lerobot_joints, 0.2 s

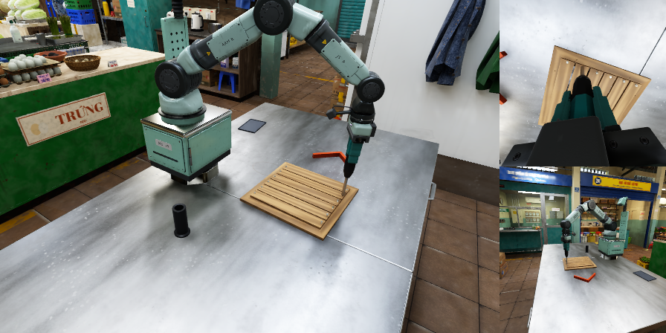R joints -13 51 7 79 -7 51 -4, 553 145 183, -1 -1 -100, 44 -90 0, 32. Camera 711 -725 649, -45 72 -53, 84 54 2
{"j1.pos": -13.5, "j2.pos": 50.9, "j3.pos": 6.9, "j4.pos": 78.5, "j5.pos": -7.0, "j6.pos": 51.4, "j7.pos": -3.9, "grip.pos": 34}

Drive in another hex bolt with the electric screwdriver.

{"j1.pos": -13.6, "j2.pos": 51.3, "j3.pos": 6.7, "j4.pos": 78.8, "j5.pos": -7.1, "j6.pos": 50.8, "j7.pos": -3.8, "grip.pos": 23}
